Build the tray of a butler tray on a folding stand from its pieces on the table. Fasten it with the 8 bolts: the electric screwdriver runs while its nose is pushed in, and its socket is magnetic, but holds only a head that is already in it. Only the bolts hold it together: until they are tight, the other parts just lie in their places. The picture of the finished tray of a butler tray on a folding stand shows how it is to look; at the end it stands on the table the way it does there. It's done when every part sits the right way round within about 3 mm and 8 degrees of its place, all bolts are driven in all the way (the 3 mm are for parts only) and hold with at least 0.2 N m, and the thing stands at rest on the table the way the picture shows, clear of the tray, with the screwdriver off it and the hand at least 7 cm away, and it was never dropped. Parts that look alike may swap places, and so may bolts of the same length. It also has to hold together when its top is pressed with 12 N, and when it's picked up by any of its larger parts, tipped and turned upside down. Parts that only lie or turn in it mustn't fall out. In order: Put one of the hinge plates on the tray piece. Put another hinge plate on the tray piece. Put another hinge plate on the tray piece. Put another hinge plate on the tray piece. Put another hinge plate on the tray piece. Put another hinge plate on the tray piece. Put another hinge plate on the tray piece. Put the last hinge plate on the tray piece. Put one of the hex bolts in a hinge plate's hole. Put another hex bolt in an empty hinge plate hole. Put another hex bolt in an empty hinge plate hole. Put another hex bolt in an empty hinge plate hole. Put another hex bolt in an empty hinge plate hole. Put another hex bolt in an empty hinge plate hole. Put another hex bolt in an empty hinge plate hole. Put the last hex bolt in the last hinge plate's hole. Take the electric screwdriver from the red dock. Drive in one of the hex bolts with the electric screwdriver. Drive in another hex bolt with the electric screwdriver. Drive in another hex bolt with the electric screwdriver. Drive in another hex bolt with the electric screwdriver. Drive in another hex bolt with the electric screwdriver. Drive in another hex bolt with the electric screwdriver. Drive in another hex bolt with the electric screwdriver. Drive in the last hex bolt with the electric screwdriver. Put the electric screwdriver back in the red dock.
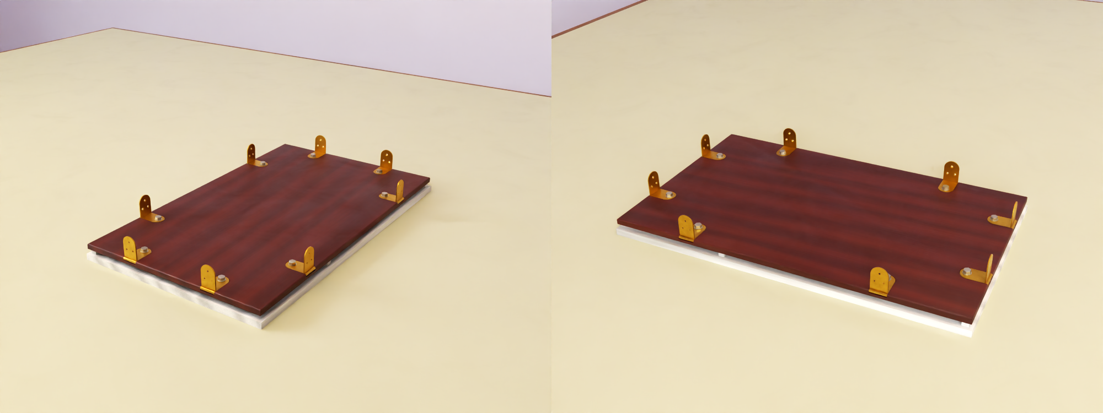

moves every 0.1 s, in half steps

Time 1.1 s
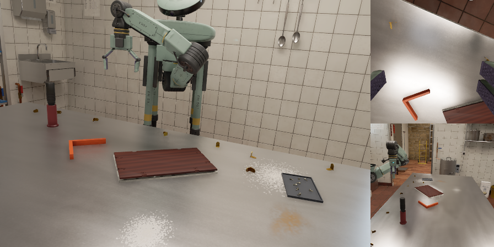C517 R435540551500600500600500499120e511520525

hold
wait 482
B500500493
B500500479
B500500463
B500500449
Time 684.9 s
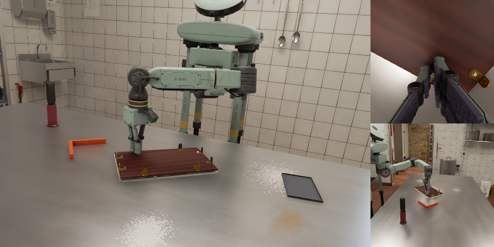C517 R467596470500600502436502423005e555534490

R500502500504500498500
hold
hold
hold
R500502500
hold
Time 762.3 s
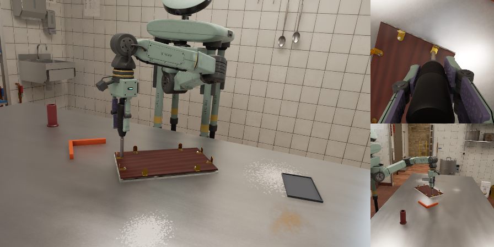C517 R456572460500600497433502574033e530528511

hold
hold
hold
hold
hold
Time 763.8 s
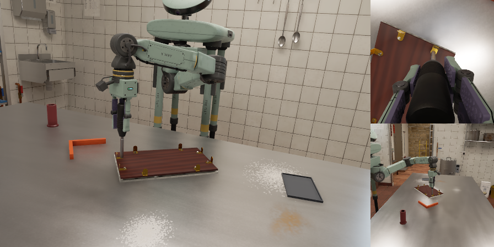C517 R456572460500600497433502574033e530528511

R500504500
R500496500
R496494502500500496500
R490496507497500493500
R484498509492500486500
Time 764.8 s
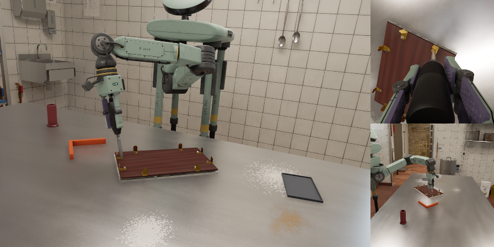C517 R449572464523596484437528572033e518520509

R474508516485500476500
R475508513488500477500
R480504509489500481500
R488498508492500488500
R495494504496500495500
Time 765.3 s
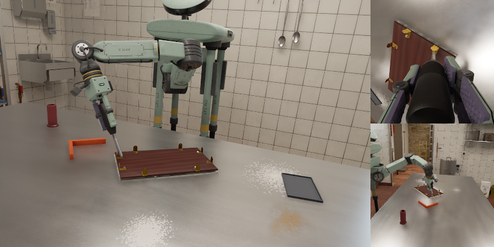C517 R444574467541587473444547568033e506516508

hold
R498498501
hold
hold
R500498500
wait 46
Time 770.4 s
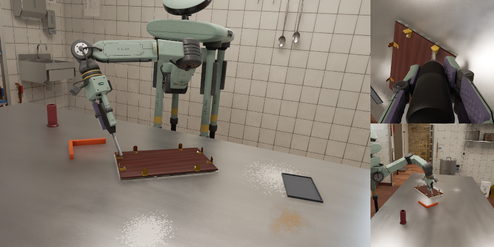C517 R444573467541587473444548568033e505516508

R500490500497492503500
R500480500492480508500
R501476497489470514500
R502478495487466515500
R504484489487466515500
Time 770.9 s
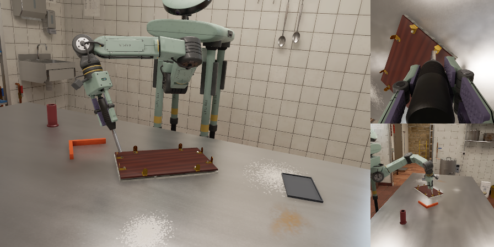C517 R444569466539588474429547552033e506514509

R509488485487466515500
R512494482489466516500
R513496479489466516500
R513496479489466514500
R514496478489466514500
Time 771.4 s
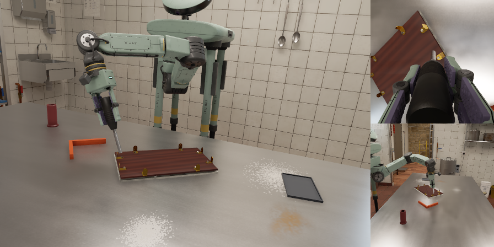C517 R446568462535591477411540522033e509514510

R514494476489466514500
R512494477489466514500
R512494477490464513500
R513496475490464513500
R513496475490464513500
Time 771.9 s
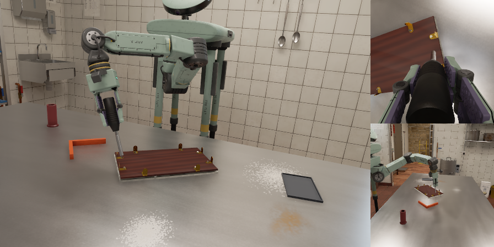C517 R450567455530593479405528488033e511515510

R513494479490464513500
R513494479491464515500
R513494479493464514500
R511496480494468511500
R508496483493472510500
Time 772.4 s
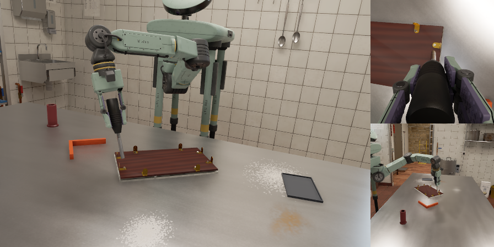C517 R453566449525595482411515456033e513515510

R506496489495482504500
hold
hold
hold
hold
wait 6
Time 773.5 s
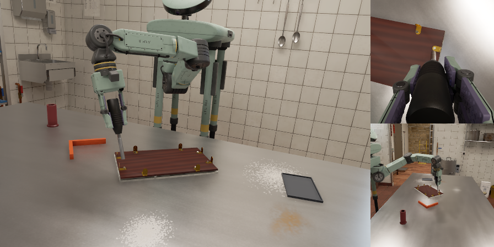C517 R454566448525595482415513449033e513516510

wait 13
R500500500
R494508492504498494500
R488516483509498485500
R487520480510498483500
R490518483508498483500
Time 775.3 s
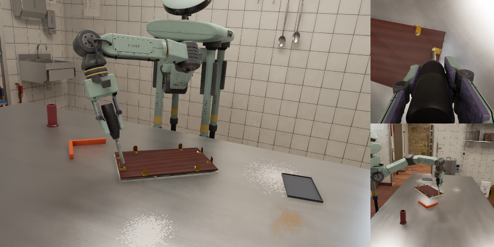C517 R452570444534593488417524449033e504518507

R495512489504498489500
R498506495
R501504497
hold
R500502500
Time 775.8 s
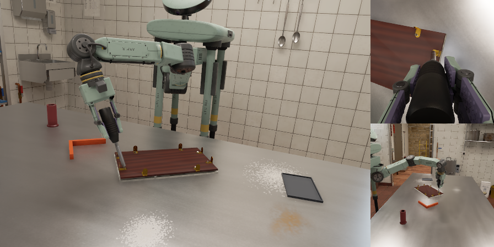C517 R452572443537592489418527449033e500520506

R500502500
R500502500
R500502500
R503500501501500502500
R507498501500500504500
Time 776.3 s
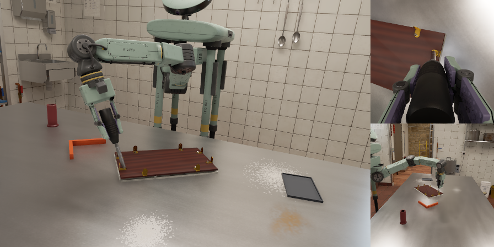C517 R452572443537592489418526449033e500520506

R514496502499500512500
R521496502499500518500
R527496501498502521500
R526496499498504521500
R526496495503508521500
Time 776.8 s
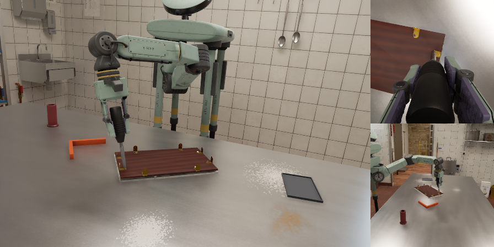C517 R457571443520597487414511451033e514520508

R522498490508512518500
R519500485514518516500
R518502481515524515500
R516502482515530513500
R515502485512532512500
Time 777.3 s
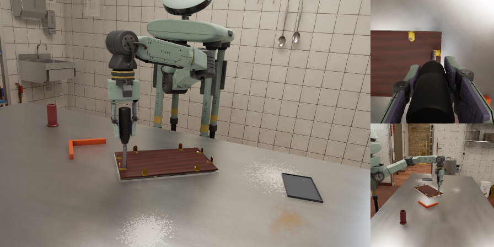C517 R462570440504600498405503470033e519524508

R514502487509534511500
R512502488509534511500
R511502491506536508500
R508502494503536507500
R508502494503536507500
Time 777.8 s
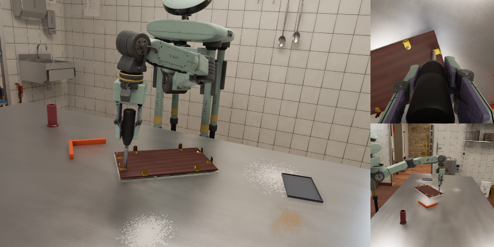C517 R465570437494600505400494502033e519529507

R508502494503536507500
R506502495501536508500
R506500493500536509500
R506498493499536507500
R505500496499536507500
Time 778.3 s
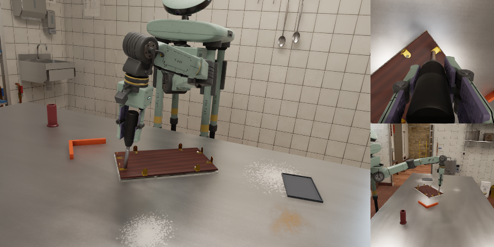C517 R467571436489599510407486535033e518532505

R505500496497536508500
R505500496497536508500
R505500496497538508500
R503500497497536508500
R503500497497532508500
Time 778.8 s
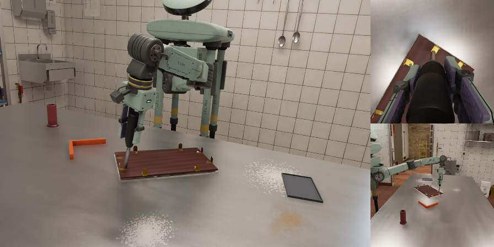C517 R468571435485598513425480563033e518534505

R500500500495528504500
R494498505493522499500
R489496509488514492500
R485496515485506487500
R481494517485500485500
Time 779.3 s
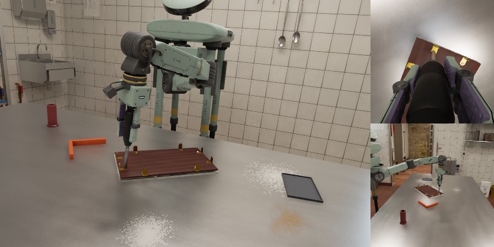C517 R465571437492600505434491575033e520532506

R481494517486500484500
R483496516490500487500
R490498511492500492500
hold
hold
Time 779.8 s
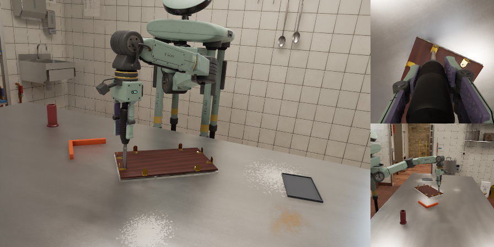C517 R463570440500600498434502575033e521529507

hold
hold
hold
hold
hold
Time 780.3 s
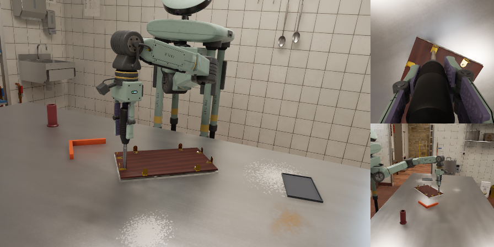C517 R463570440500600498434502575033e521529507

hold
hold
hold
hold
hold
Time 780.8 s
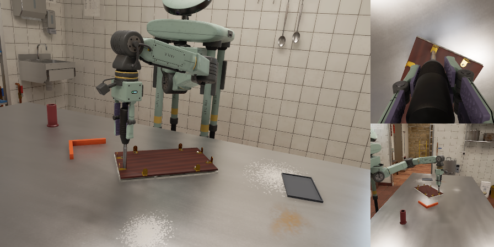C517 R463570440500600498434502575033e521529507

hold
hold
hold
R500502500
R500504500
